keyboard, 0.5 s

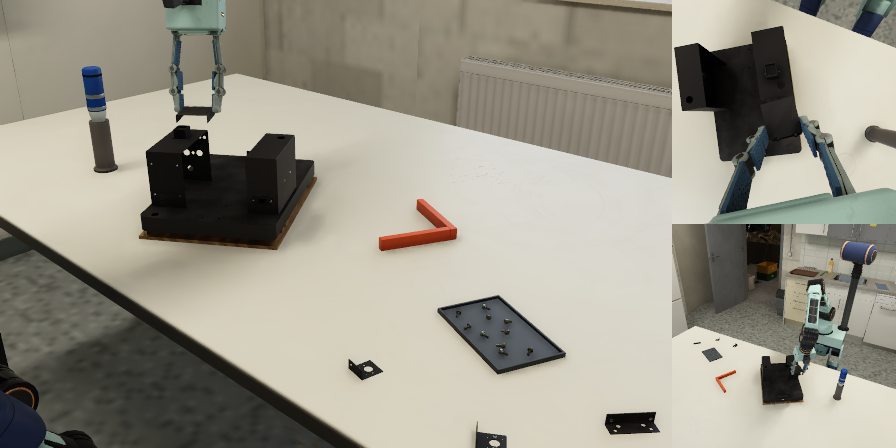R -252 344 1274, -2 96 -27, -100 0 7, 55. Base. Camera 514, 0 42 91, 100 0 0

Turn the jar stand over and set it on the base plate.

> d6 f65 e6 x10
